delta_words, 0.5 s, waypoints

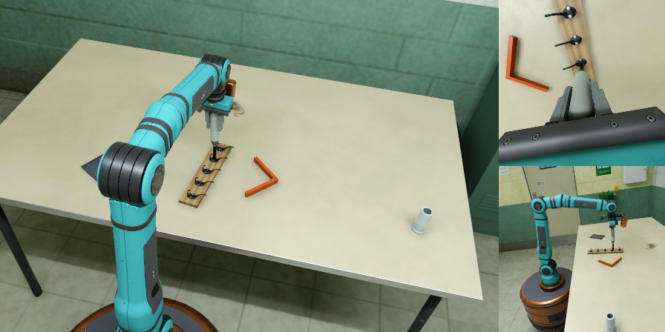R -60 1034 1221, 1 100 0, -94 1 34, 30. Base. Camera 1199, 4 71 71, 100 -5 0

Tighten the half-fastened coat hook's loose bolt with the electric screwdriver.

R right 2 up 3 away 4 tipnear 1 tipleft 1 close 29 B500500500
